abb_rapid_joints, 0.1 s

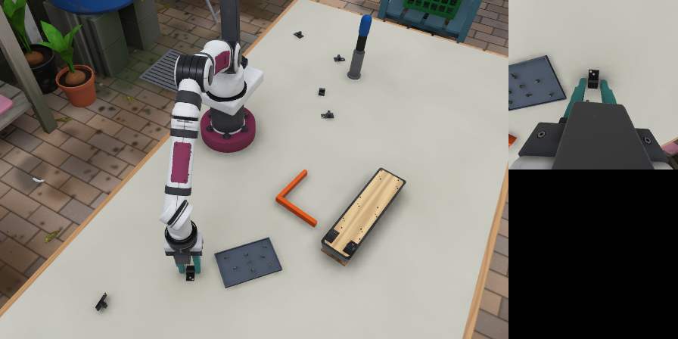R joints 70 55 81 -13 52 -23, 167 -451 778, 1 0 -100, -87 -49 0, 28. Camera 539 -804 1764, -31 55 -78, 87 49 1
MoveAbsJ [69.8,54.5,80.8,-13.3,51.8,-23.3], vmax, fine, tool0;
g_MoveTo 27.7;

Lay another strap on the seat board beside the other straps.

MoveAbsJ [69.8,54.5,80.8,-13.3,51.8,-23.8], vmax, fine, tool0;
g_MoveTo 22.7;
